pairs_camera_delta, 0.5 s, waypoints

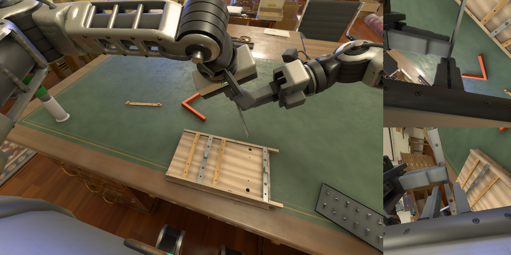R 127 -58 383, -87 32 37, 44 21 87, 24. L 104 -82 394, 43 22 88, -88 32 35, 3. Base. Head 17 50. Camera 461, 0 -64 -77

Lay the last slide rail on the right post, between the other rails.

R: position x=+0 y=+0 z=+0 rotation rx=+0.0 ry=-0.1 rz=+0.0 grip=-24 | L: position x=+0 y=+0 z=+0 grip=+27 | base forward=+0 left=+0 turn_left=+0.0 | head pan=-0.1 tilt=+0.0
